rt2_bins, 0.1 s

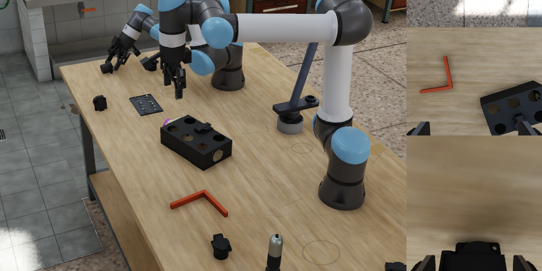R 494 -725 795, 61 8 -79, -12 99 0, 77. L 541 148 1124, 0 0 -100, 0 -100 0, 85. Camera 1084 1538 1946, -35 -76 -55, -91 41 2

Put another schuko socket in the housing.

0 128 127 128 128 127 128 111 128 128 128 128 128 128 0
